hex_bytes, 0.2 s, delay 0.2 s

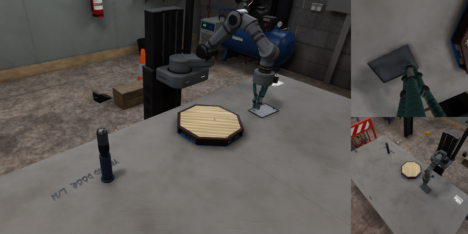R 463 676 1251, 0 100 0, -59 0 -80, 11. Base. Camera 715, 2 52 85, 100 -4 0

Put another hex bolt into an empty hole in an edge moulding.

800800800800800800E98800800800
